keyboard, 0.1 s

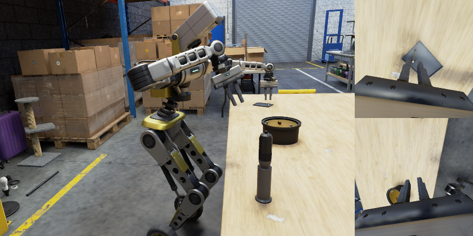R 213 232 965, 38 91 -19, -92 37 -10, 19. L 597 417 1770, -2 99 -12, -98 0 18, 19. Base. Camera 467, -2 28 96, 100 6 0

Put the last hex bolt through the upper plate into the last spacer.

L> f4 s1
